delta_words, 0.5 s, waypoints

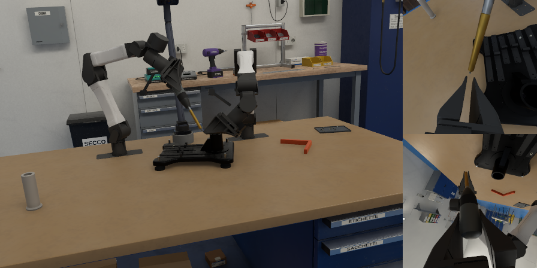R -98 204 1417, 75 56 -36, 6 48 88, 37. L -2 346 1333, -73 67 -10, 24 40 89, 12. Camera 1251, -2 26 97, 100 6 0

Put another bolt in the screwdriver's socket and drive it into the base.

R right 0 tipaway 0 close 10 L right 7 down 2 near 4 tipleft 1
